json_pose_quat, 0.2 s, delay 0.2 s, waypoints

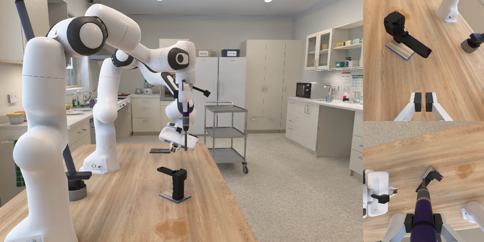R 498 26 390, 1 -1 -100, -19 -98 1, 30. L 445 193 156, -38 -67 -63, -92 25 29, 6. Camera 425 -1117 524, 5 99 -16, 100 -5 0
{"right": {"position": [0.498, 0.026, 0.390], "rotation": [0.007, 0.995, -0.095, 0.004], "gripper": 0.030}, "left": {"position": [0.445, 0.193, 0.156], "rotation": [0.404, 0.596, -0.679, 0.141], "gripper": 0.006}}

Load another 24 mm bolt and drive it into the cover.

{"right": {"position": [0.500, 0.031, 0.391], "rotation": [0.004, 0.996, -0.088, 0.005], "gripper": 0.021}, "left": {"position": [0.433, 0.245, 0.149], "rotation": [0.370, 0.633, -0.671, 0.110], "gripper": 0.008}}
